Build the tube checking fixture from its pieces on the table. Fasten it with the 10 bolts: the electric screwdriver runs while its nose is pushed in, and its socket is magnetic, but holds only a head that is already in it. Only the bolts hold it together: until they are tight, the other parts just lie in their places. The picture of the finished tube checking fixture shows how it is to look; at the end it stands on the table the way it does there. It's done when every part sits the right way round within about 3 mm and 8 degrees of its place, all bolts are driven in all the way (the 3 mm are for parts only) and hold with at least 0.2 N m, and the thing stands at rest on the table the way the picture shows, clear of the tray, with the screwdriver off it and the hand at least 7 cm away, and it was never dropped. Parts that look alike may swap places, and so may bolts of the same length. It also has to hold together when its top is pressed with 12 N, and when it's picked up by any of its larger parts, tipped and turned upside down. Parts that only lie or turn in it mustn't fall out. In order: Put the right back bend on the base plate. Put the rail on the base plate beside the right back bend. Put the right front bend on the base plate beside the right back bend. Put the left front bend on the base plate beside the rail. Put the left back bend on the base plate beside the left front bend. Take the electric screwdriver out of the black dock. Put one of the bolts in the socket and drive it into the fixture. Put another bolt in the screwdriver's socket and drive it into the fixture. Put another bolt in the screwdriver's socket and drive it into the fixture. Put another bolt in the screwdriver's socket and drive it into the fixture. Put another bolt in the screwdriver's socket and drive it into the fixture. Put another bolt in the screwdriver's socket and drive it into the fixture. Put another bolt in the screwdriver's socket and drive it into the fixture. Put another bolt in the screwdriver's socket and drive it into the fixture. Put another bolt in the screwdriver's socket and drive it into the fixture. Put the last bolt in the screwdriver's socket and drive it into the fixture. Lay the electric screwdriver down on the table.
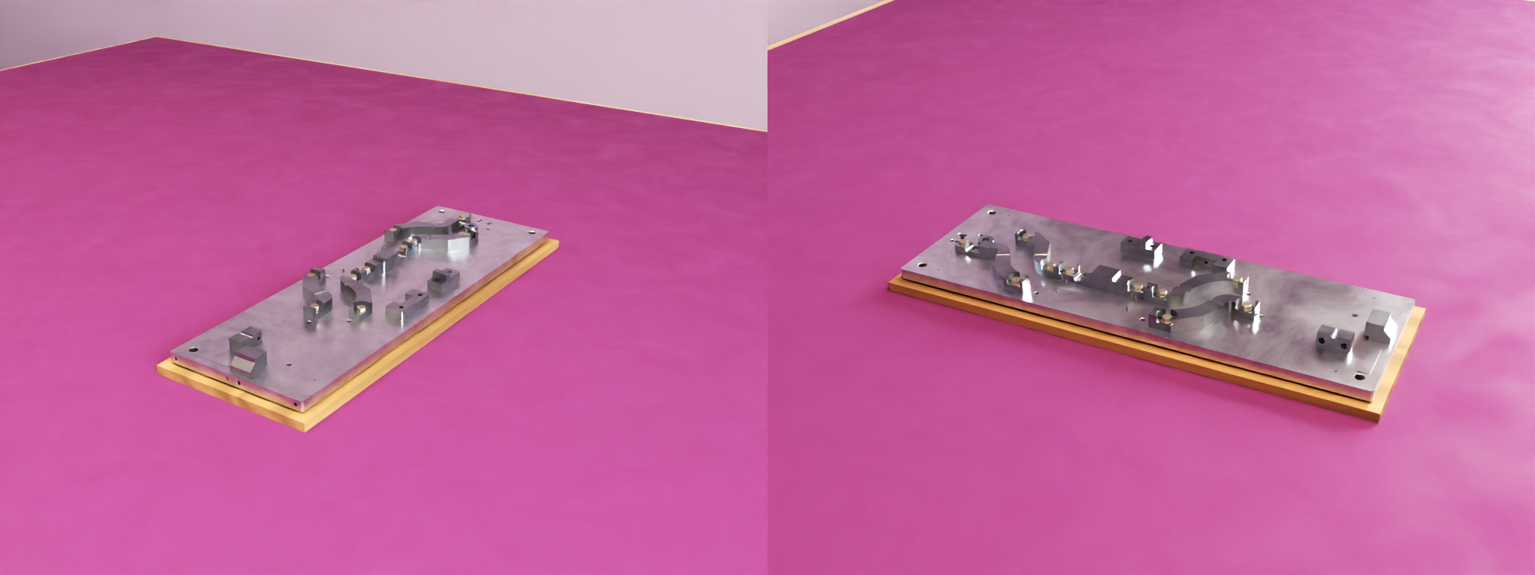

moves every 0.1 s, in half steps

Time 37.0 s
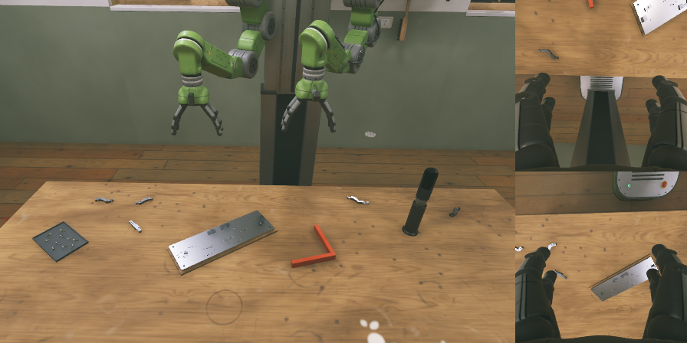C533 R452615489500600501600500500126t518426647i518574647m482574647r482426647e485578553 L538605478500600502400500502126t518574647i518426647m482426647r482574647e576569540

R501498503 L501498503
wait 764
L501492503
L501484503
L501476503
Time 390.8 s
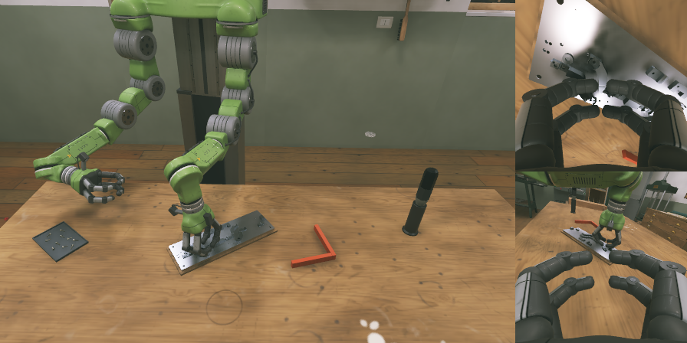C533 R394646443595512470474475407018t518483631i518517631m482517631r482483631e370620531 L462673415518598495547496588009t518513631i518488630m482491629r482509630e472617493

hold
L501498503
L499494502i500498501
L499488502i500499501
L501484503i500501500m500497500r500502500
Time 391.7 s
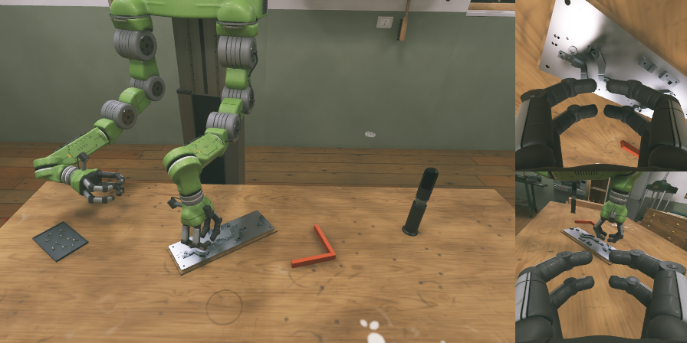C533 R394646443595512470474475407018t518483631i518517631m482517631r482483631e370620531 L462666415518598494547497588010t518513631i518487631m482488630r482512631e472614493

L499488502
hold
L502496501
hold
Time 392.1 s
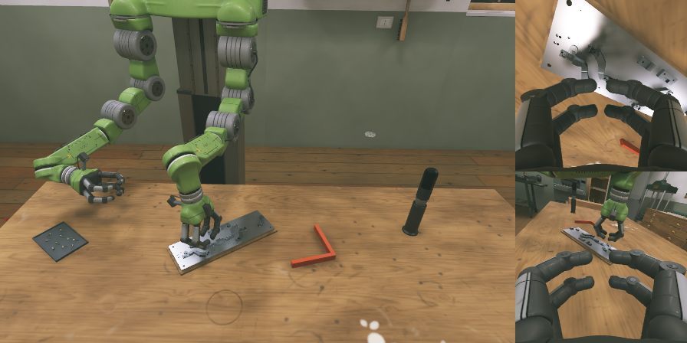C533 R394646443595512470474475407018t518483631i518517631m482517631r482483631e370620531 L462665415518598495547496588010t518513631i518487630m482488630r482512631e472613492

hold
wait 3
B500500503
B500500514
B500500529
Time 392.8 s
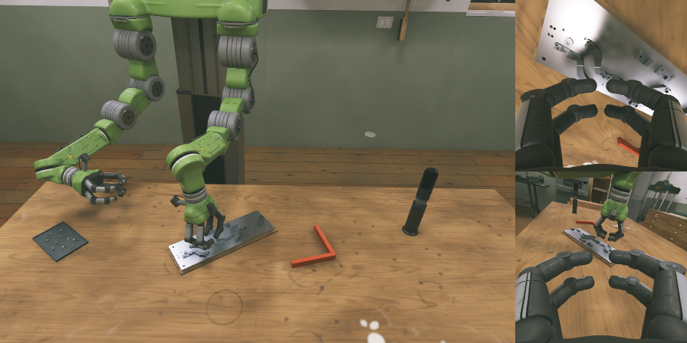C533 R398646442596511473476475406018t518483631i518517631m482517631r482483631e371620530 L466665416518598495544496590010t518513631i518487630m482488630r482512631e473613493

B499500543
B499499555
B499499564
B499500570
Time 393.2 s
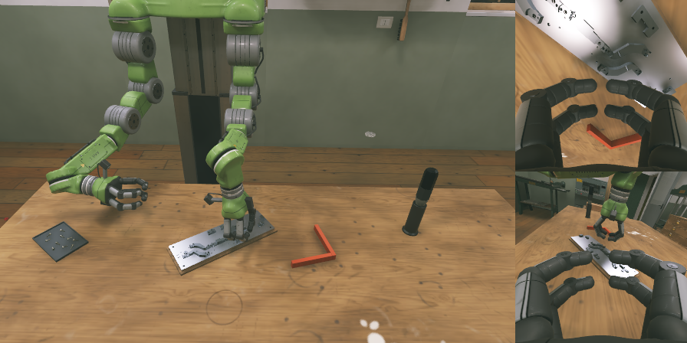C533 R420646437599512490493475403018t518483631i518517631m482517631r482483631e378620520 L492665423519598498528496596010t518513631i518487630m482488630r482512631e484613499

B499500572
B499499571
B499499566
B499500559
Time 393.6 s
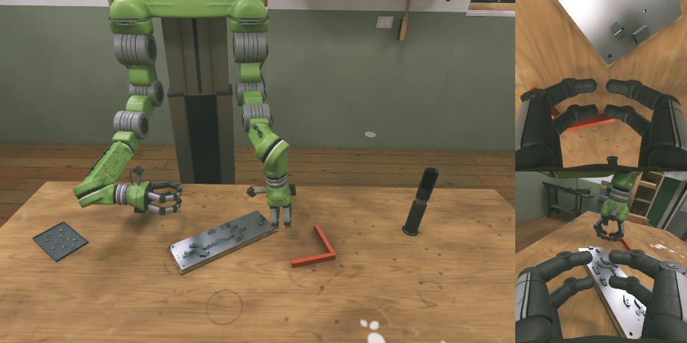C533 R448646436599512511513475404018t518483631i518517631m482517631r482483631e389620508 L521665437518598502508496600010t518513631i518487630m482488630r482512631e498613511

B499500548
B499500534
B500500519
hold
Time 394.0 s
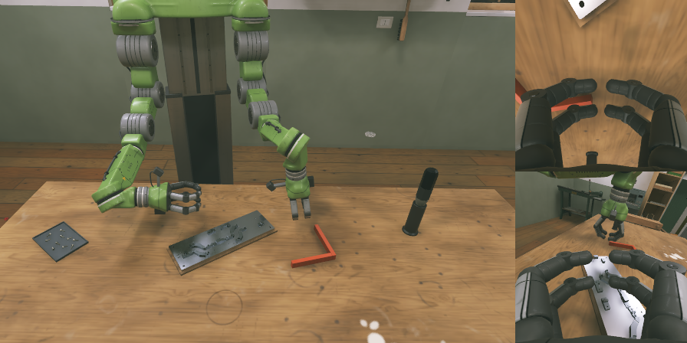C533 R460646438597512519522475406018t518483631i518517631m482517631r482483631e396620503 L533665445518598504499497600010t518513631i518487630m482488630r482512631e504613518

hold
hold
hold
hold
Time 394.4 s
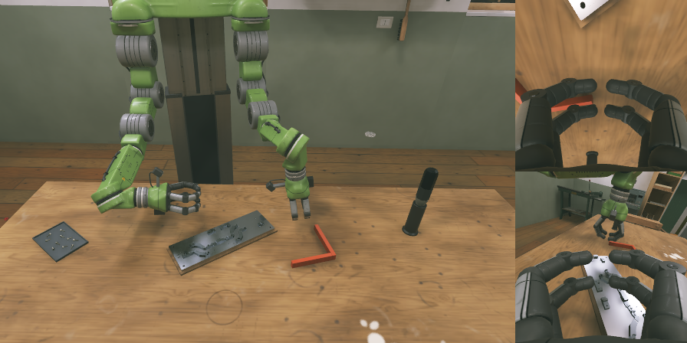C533 R459646438597512519521475405018t518483631i518517631m482517631r482483631e396620503 L532665445518598504499496600010t518513631i518487630m482488630r482512631e504613518

hold
hold
L499500502
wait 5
Lt500500501i500500501m500498501r500501501
Lt500509509i500491509m500489509r500510509
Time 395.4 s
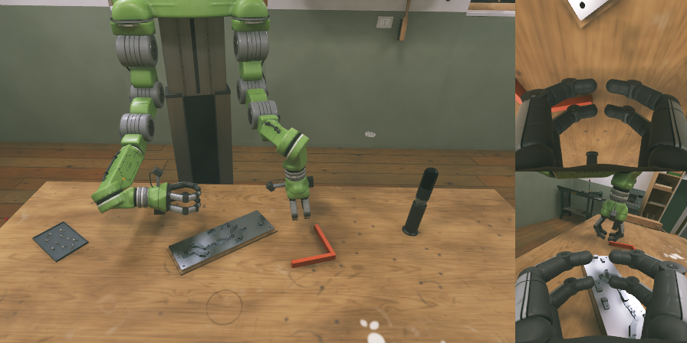C533 R459646438597512519521475405018t518483631i518517631m482517631r482483631e396620503 L532665445518598504499496600010t518513631i518487631m482487631r482513631e504613518

Lt500528516i500470517m500469517r500530517
Lt500547516i500451516m500451516r500549516
Lt500548507i500453508m500453508r500547508
Lt500534500i500468500m500469501r500532500
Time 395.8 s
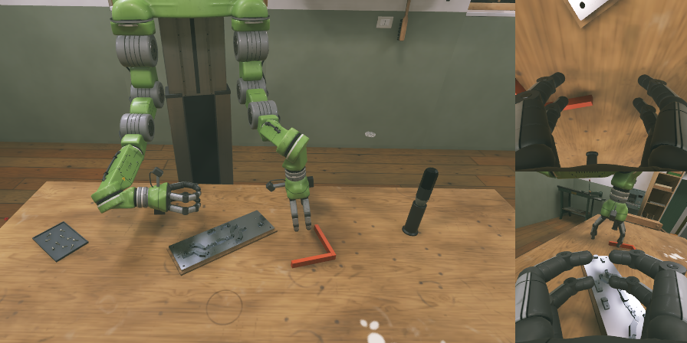C533 R459646438597512519521475405018t518483631i518517631m482517631r482483631e396620503 L532665445518598504499496600108t518562648i518439649m482439649r482561649e504613518

Lt500518497i500482497m500482497r500518497
Lt500507499m500491498r500509498
Lt500503500i500495499
hold
Lm500499500
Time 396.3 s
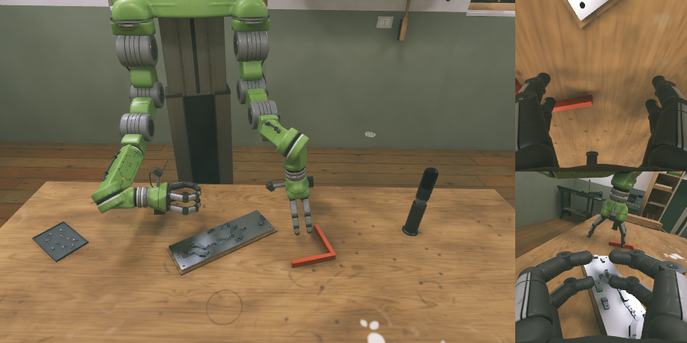C533 R459646438597512519521475405018t518483631i518517631m482517631r482483631e396620503 L532665445518598504499496600126t518574647i518426646m482426646r482574647e504613518

hold
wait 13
L501498503
L507494503498498499500
L516488507496494498500
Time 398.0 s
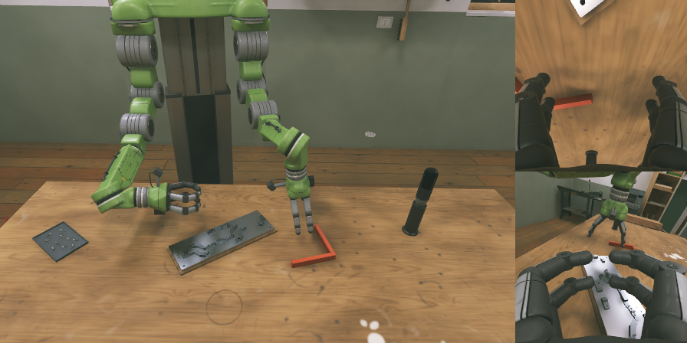C533 R459646438597512519521475405018t518483631i518517631m482517631r482483631e396620503 L533665445519598503498497600126t518574647i518426646m482426646r482574647e504613518

L533482510491490496500
L551476514486484496500
L570470519480478495500
L587466522477474494500t500499500i500501500m500501500r500499500
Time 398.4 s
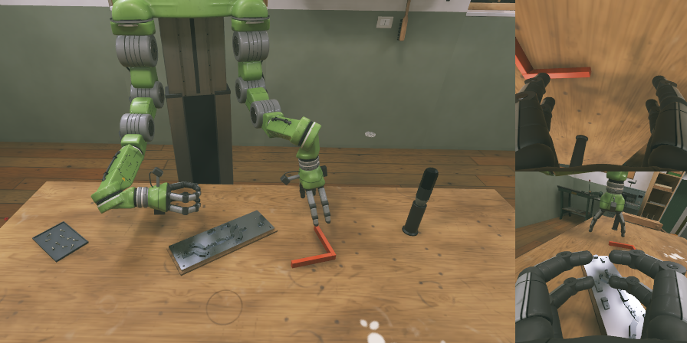C533 R459646438597512519521475405018t518483631i518517631m482517631r482483631e396620503 L546659448522597494484509598126t518574647i518426646m482426646r482574647e506614522

L594464525475472493500t500495501i500507502m500507502r500493502
L592466524472470494500t500494502i500510503m500510503r500491503
L586470524469466495500t500493502i500511503m500511503r500489503
L576472521465462495500t500496501i500506502m500506502r500494502
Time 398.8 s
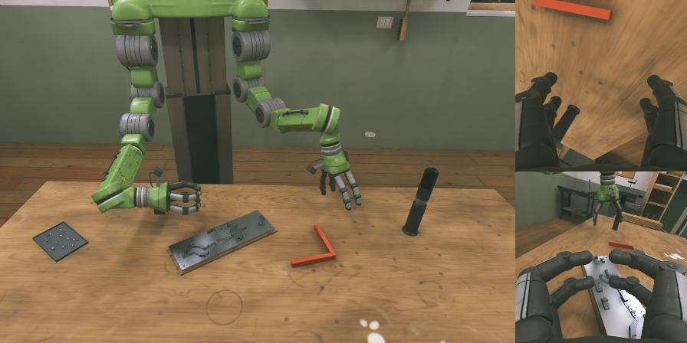C533 R459646438597512519521475405018t518483631i518517631m482517631r482483631e396620503 L566652453529594480462531587116t518567649i518436649m482436649r482564649e511616529

L566476519460460497500t500496500i500505501m500505501r500494501
L558480518454456499500t500499500i500501500m500501500r500499500
L550484516448456503500t500497500i500504500m500504500r500496500
L544486515445456506500i500502499m500502499r500499499
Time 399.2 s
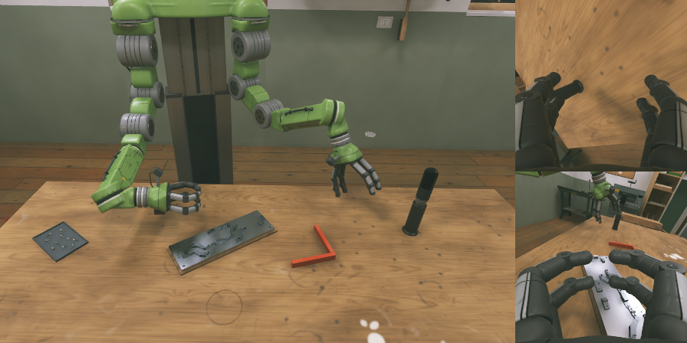C533 R459646438597512519521475405018t518483631i518517631m482517631r482483631e396620503 L578648455538583459438556555109t518564649i518440650m482439650r482560650e510621538

L542486515443458509500t500496500i500505500m500505500r500496500
L543488513442460511500t500498499i500502499m500502499r500498499
L541488512441462515500t500496500i500505500m500505500r500495500
L541490512440466516500t500497499i500502499m500502499r500497499
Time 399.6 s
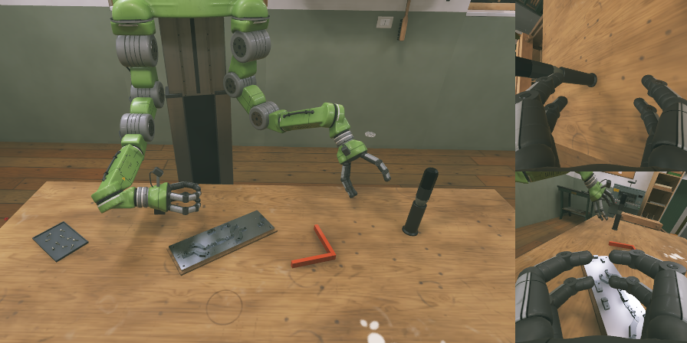C533 R459646438597512519521475405018t518483631i518517631m482517631r482483631e396620503 L588644457547564439422563507100t518560648i518444649m482444649r482556649e506627547

L541488512438470520500t500495499i500505499m500505499r500495499
L541488512437472522500t500497499i500503499m500503499r500497499
L541488512436476524500t500495499i500506499m500506499r500494499
L542490510438480525500t500496499r500496499
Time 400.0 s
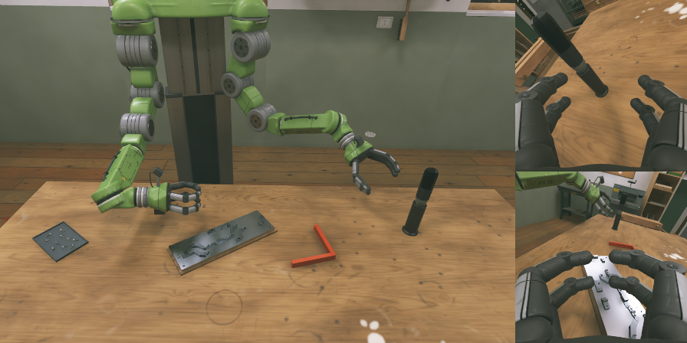C533 R459646438597512519521475405018t518483631i518517631m482517631r482483631e396620503 L598641460552540424416541465089t518554647i518449648m482449648r482551648e504631552

L542490510439484527500t500493499i500507499m500507499r500493499
L541488508442488526500t500493500i500508499m500508499r500492499
L538490500451490520500t500492500i500509499m500509499r500492499
L534492493462494516500t500492500i500509499m500509499r500492499
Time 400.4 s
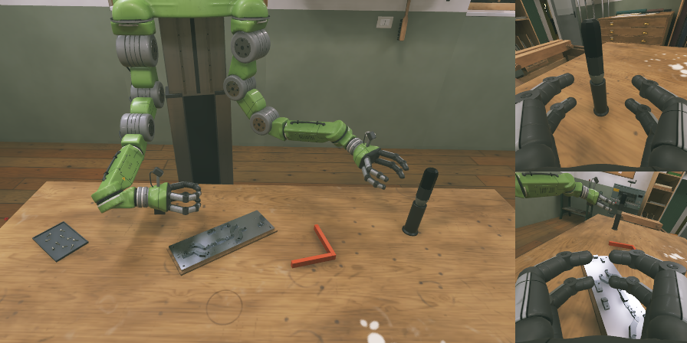C533 R459646438597512519521475405018t518483631i518517631m482517631r482483631e396620503 L607638460554518418416509447072t518546647i518458647m482458647r482542647e507635552

L526494486475498511500t500492499i500508499m500508499r500492499
L519494482487498505500t500492499i500508499m500508499r500492499
L511496485t500491499i500509499m500509499r500490499
L505498489t500501501i500496501m500496501r500504501
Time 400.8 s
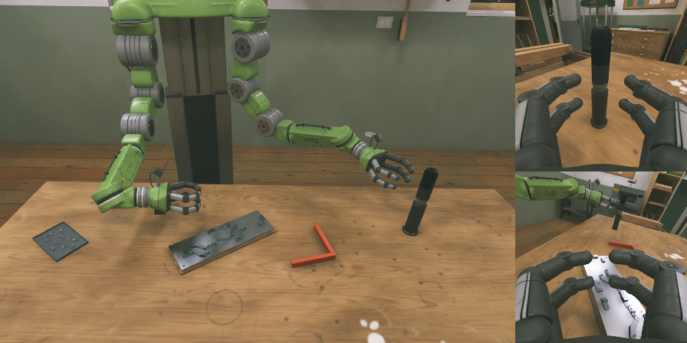C533 R459646438597512519521475405018t518483631i518517631m482517631r482483631e396620503 L611638457554512417416501446052t518536646i518468646m482468646r482532646e511635550

Lt500503501r500506501
hold
hold
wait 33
L500498500t500498500i500502500m500502500r500498500
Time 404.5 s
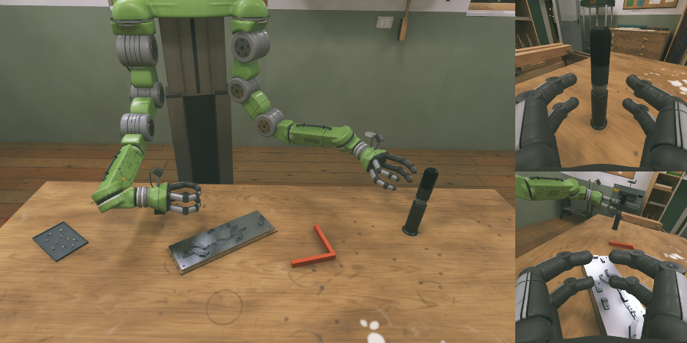C533 R459646438597512519521475405018t518483631i518517631m482517631r482483631e396620503 L611637456554513417416501446063t518540647i518461647m482460647r482539647e512635549

L503498497t500497499i500505499m500505499r500495499
L507496490t500494499i500509499m500509499r500491499
L514494478t500492499i500511499m500511499r500489499
L524496467500502500500i500508499m500508499r500492499
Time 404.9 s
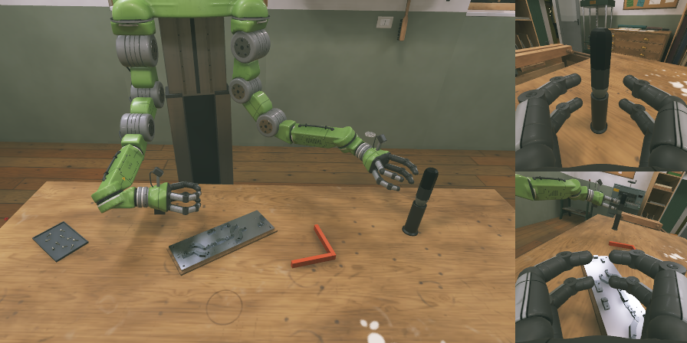C533 R459646438597512519521475405018t518483631i518517631m482517631r482483631e396620503 L613637454554512417416501446050t518534646i518468646m482468646r482532646e514634547

L527496464t500493500i500509499m500509499r500491499
L525494465t500500501i500498501m500498501r500502501
L519496469t500501501m500497501
L514496474
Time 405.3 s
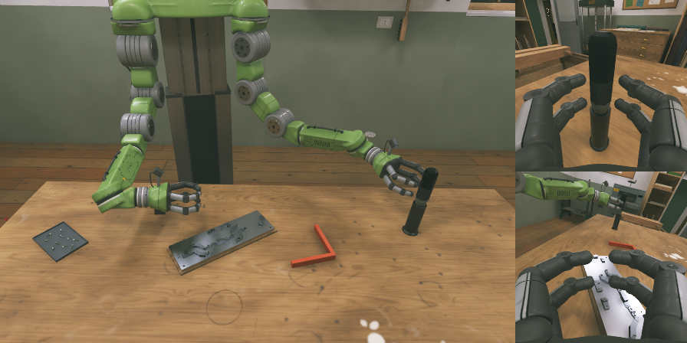C533 R459646438597512519521475405018t518483631i518517631m482517631r482483631e396620503 L619637446553512416415501447043t518530647i518471646m482471646r482529646e522632541

L510498483
L508496488
L502498495
hold
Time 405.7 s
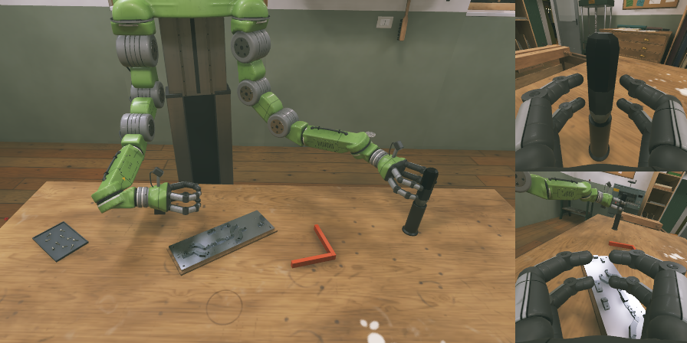C533 R459646438597512519521475405018t518483631i518517631m482517631r482483631e396620503 L621636442553512416416501446046t518531647i518469647m482470646r482531647e524630539

L497498501
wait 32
L500498500t500499500i500501500r500499500
L502500496
L502500496500502500500
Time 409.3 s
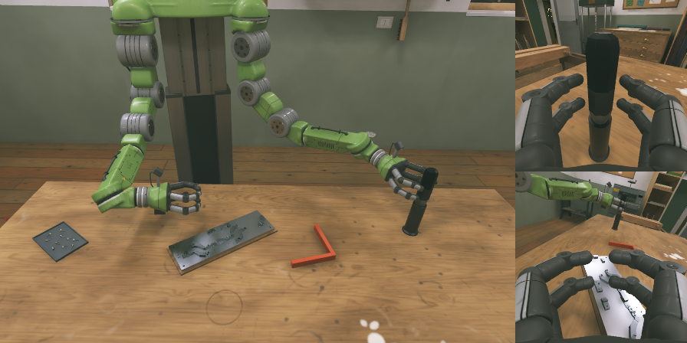C533 R459646438597512519521475405018t518483631i518517631m482517631r482483631e396620503 L621637442553513416416501446045t518530647i518470647m482470646r482530647e525630539

hold
hold
hold
Lt500495500i500505500m500505500r500495500
hold
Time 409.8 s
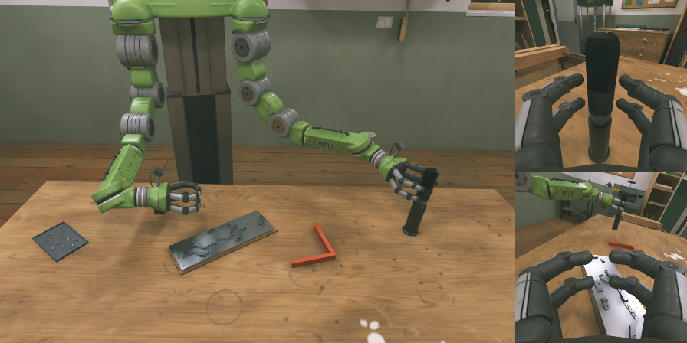C533 R459646438597512519521475405018t518483631i518517631m482517631r482483631e396620503 L622637442553513416415501447043t518529647i518471647m482470646r482529647e525630538

Lt500495500i500505500r500495500
Lt500495500i500505500m500505500r500495500
Lt500495500i500505500m500505500r500495500
Lt500495500i500505500r500495500
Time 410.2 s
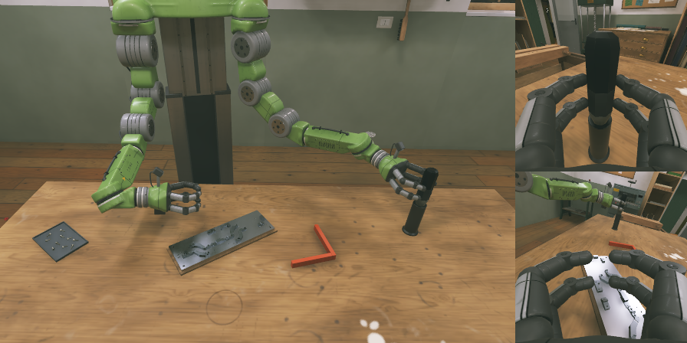C533 R459646438597512519521475405018t518483631i518517631m482517631r482483631e396620503 L622637442553513416415501447032t518523647i518476647m482476647r482524647e525630538

Lt500494498i500509498m500507498r500492498
Lt500482493i500526489m500525490r500475490
Lt500471486i500541478m500540479r500461479
Lt500468483i500545473m500544475r500457474
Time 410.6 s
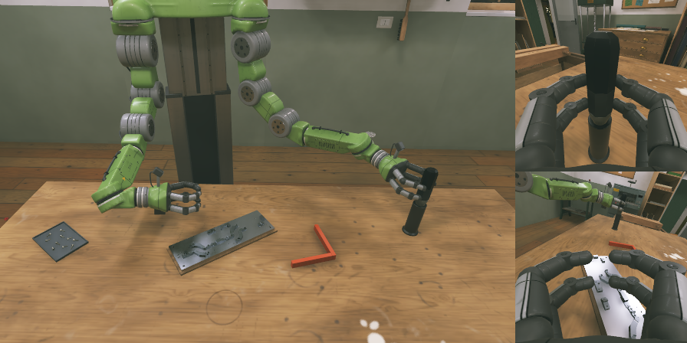C533 R459646438597512519521475405018t518483631i518517631m482517631r482483631e396620503 L622637441553513416415501447028t518521646i518478646m482478646r482521646e525630538

Li500544474
Lr500458475
hold
hold
hold
hold
hold
Lt500470485
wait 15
Lr500459476
hold
hold
hold
hold
hold
hold
hold
L498496504
L498492504
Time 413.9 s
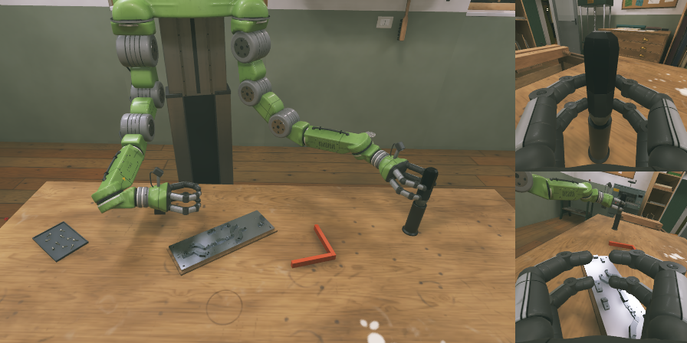C533 R459646438597512519521475405018t518483631i518517631m482517631r482483631e396620503 L622637441553512416415501447027t518520646i518478646m482478646r482521646e525630538

L499484502
L499474502m500543475
L498460504
L496446505
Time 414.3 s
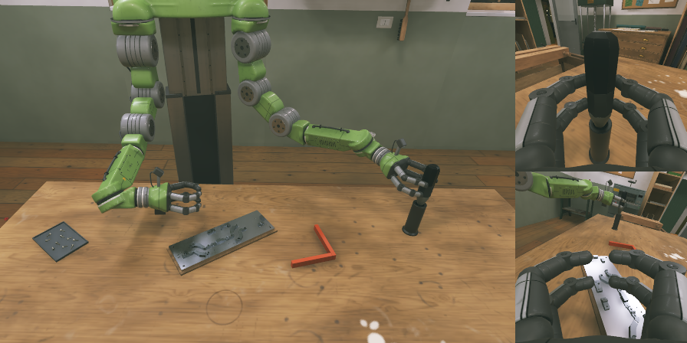C533 R459646438597512519521475405018t518483631i518517631m482517631r482483631e396620503 L622633442553513416415501447027t518520646i518478646m482478646r482521646e525629538

L497436503
L497426501
L497422501
L499420502
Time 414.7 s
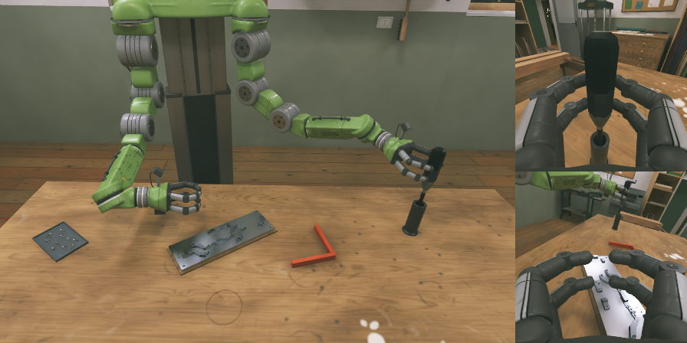C533 R459646438597512519521475405018t518483631i518517631m482517631r482483631e396620503 L622619442553513416415501447027t518520646i518478646m482478646r482521646e526624538

L499422502
L499426502
L497438501
L496454500
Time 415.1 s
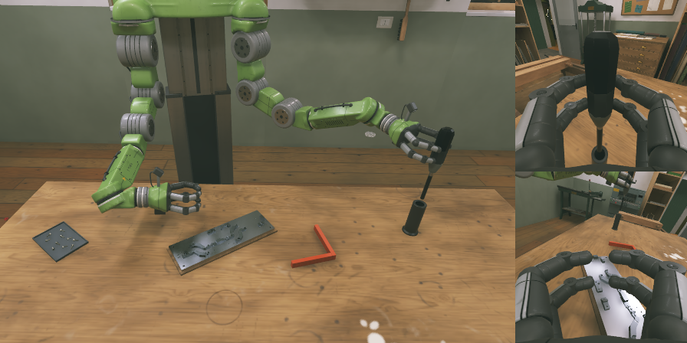C533 R459646438597512519521475405018t518483631i518517631m482517631r482483631e396620503 L622604442553513416415501447027t518520646i518478646m482478646r482521646e528619537

L496470500
L497484503
hold
hold
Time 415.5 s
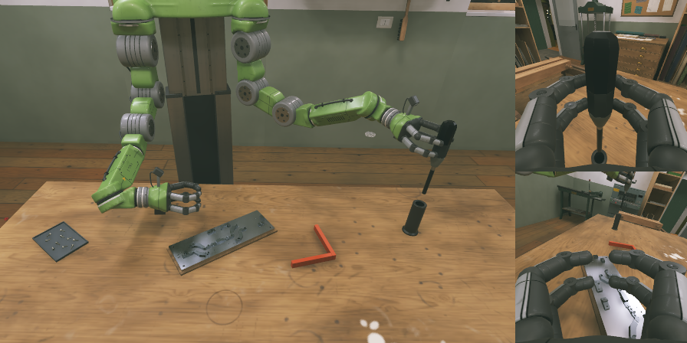C533 R459646438597512519521475405018t518483631i518517631m482517631r482483631e396620503 L622601442553513416415501447027t518520646i518478646m482478646r482521646e528617537

hold
hold
hold
hold
hold
hold
hold
Li500544473
hold
hold
Li500544474
hold
hold
hold
hold
hold
hold
hold
hold
hold
hold
hold
hold
hold
hold
hold
hold
hold
hold
hold
hold
hold
hold
hold
hold
hold
hold
hold
hold
hold
hold
hold
hold
hold
hold
hold
hold
hold
hold
hold
hold
hold
hold
hold
Lm500543474
hold
hold
Lm500543475
hold
hold
Lr500459477
hold
hold
hold
hold
hold
hold
hold
hold
Li500544473
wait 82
R495498502502500501500 L493496501
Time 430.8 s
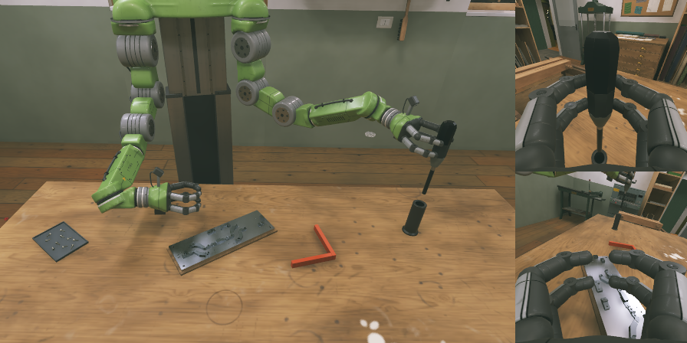C533 R459646438597512519521475405018t518483631i518517631m482517631r482483631e396620503 L622601442553513416415501447027t518521646i518478646m482478646r482521646e528617537

R485500500506502505500 L483496499503502499500
R468502498512504512500t500501500i500499500m500499500r500501500 L469498497506508501500
R449504496521506521500 L448500494510514502500
R433506493531508529500 L430502490514518504500
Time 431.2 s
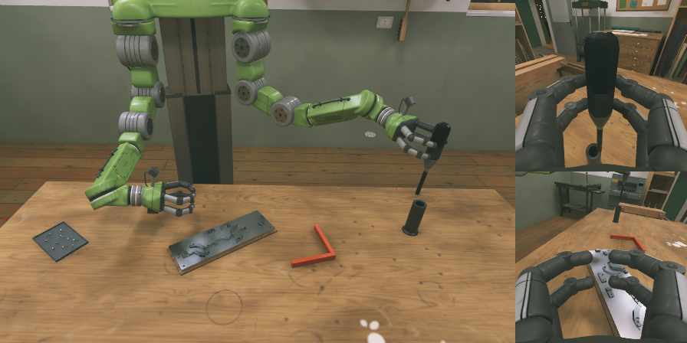C533 R453647437597519518521487403017t518484631i518516631m482517631r482484631e394619504 L616602440548517414412502452027t518521646i518478646m482478646r482521646e526617537

R415508490538514537500 L410504485515524505500e479506503
R402510488543520541500 L397506484515528505500
R400510487545524545500 L395508485514532504500t500471486
R401510486545526547500 L396508488514534504500
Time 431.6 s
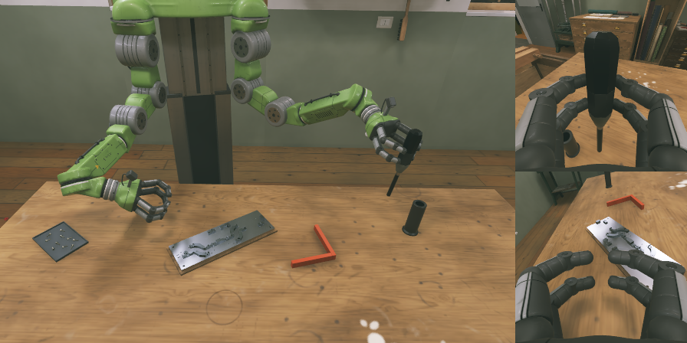C533 R433651434590542514506521402016t518484631i518516631m482516631r482484631e390612502 L595604436530528409405503470027t518521646i518478646m482478646r482521646e520618539

R401512486543532546500t500501500i500499500m500499500r500501500 L393510484512536503500
R401514486539536544500i500499499 L391510483507536503500
R401512486537538543500t500502499i500495498m500496498r500504498e481480489 L393510484505536504500
R399510485535542544500t500501500i500499500m500499500r500501500e483492490 L395506485501536503500
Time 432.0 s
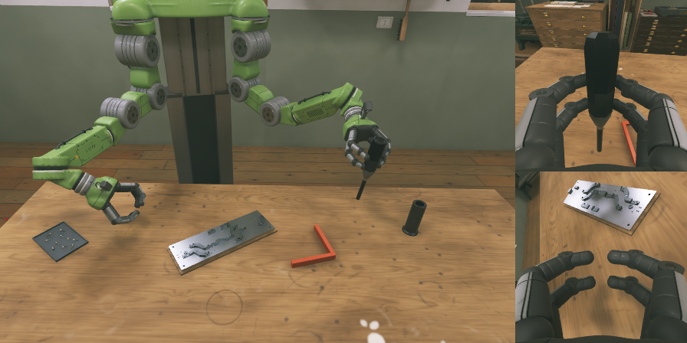C533 R410655430575566509470546416014t518485631i518515630m482515630r482485630e385606500 L572607432506534406400502495027t518521646i518478646m482478646r482521646e516619539

R399512485531546543500 L394510482498536504500
R401512486529548542500 L394512482496536505500
R400510487525550542500 L396510483494536504500
R399512489521554540500 L394510482494532504500
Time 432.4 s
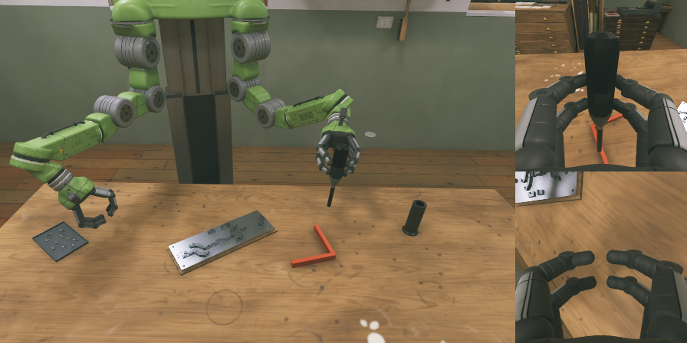C533 R387659427554584503430546445013t518485631i518514631m482514631r482486630e382603499 L548610427481532407402500520027t518521646i518478646m482478646r482521646e512621539

R399512489517556541500e489508499 L391512483491528505500
R399514489513556539500 L388512484491522505500e472512505
R403514486509558537500t500501500i500499500m500499500r500501500 L391510483494518504500
R402512484503560537500 L391506483495514502500
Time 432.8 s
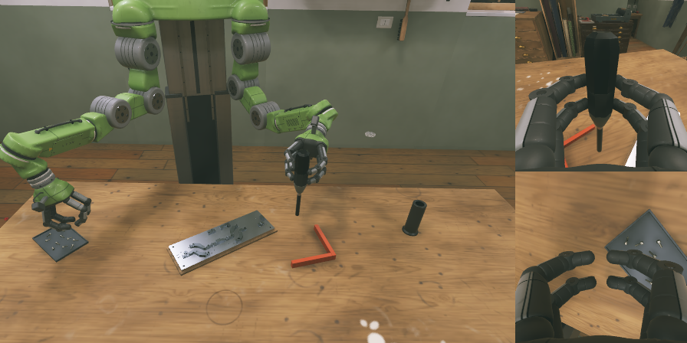C533 R364662424528596495405527485013t518486631i518514631m482514631r482486630e379604498 L524612423465527410407499536027t518521646i518478646m482478646r482521646e506624540

R406518485499560535500e494524499 L391512483495510502500
R414520487497554531500 L392506481495508502500e472510509
R427524491495546526500 L394512482495508502500
R444524492495536522500 L396512483493508501500
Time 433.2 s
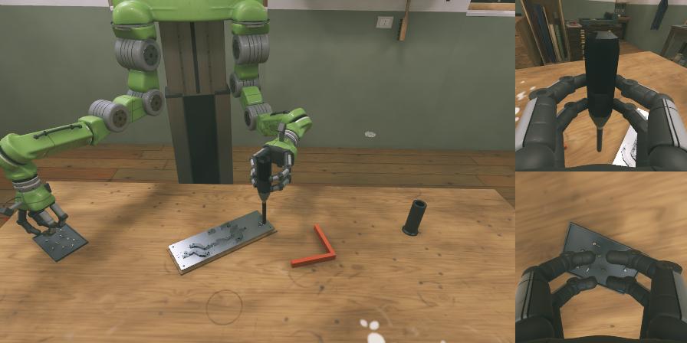C533 R345666421504599488403506525011t518486631i518513631m482513630r482487630e377608498 L501615417459523412409500542027t518521646i518478646m482478646r482521646e499626542

R466528498496522514500 L397516486495508502500
R481522498496512509500 L395508485495508502500
R493516501 L396512483495508502500i500544474
R499512502 L397514484495508502500
